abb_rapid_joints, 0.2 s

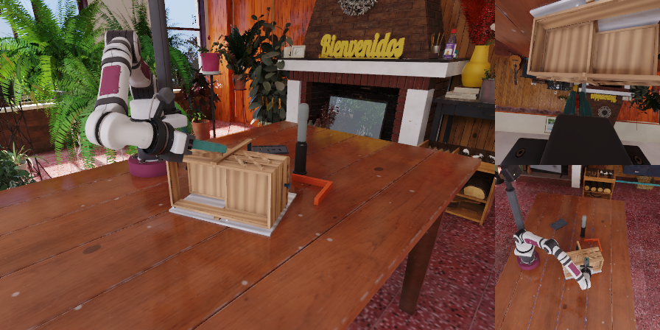R joints 32 62 62 9 129 0, 449 -51 191, 0 94 -35, -100 0 0, 6. Camera 954 -446 395, -67 65 -36, 69 72 -1
MoveAbsJ [31.9,61.7,62.1,8.6,128.6,-0.1], vmax, fine, tool0;
g_MoveTo 6.2;

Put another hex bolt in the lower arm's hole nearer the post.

MoveAbsJ [29.3,58.5,68.8,13.4,122.6,1.9], vmax, fine, tool0;
g_MoveTo 0.1;
